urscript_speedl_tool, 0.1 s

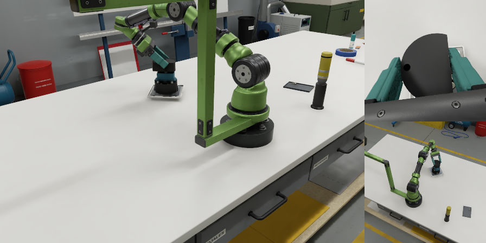R -78 367 1299, 72 69 1, 0 1 -100, 67. Camera 1269, -1 44 90, 100 2 0

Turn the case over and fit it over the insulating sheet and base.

speedl(in_tool([-0.011, -0.001, 0.016, 0.00, -0.01, 0.05]), a=5)
rq_move(98)
